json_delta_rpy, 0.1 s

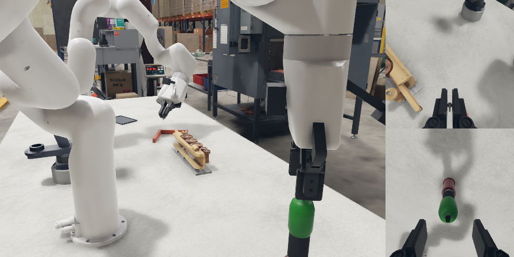R 316 -698 1017, 0 0 -100, -50 -86 0, 62. L 373 206 893, -58 -47 -66, -71 70 13, 6. Camera 37 -1019 1201, 34 90 -29, 94 -35 -1

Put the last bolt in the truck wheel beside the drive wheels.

{"right": {"position": {"x": 0.1, "y": 0.0, "z": 0.0}}, "left": {"position": {"x": 4.9, "y": -22.1, "z": -0.8}, "rotation": {"roll": -2.2, "pitch": 1.9, "yaw": -0.6}, "grip": 0.06}}
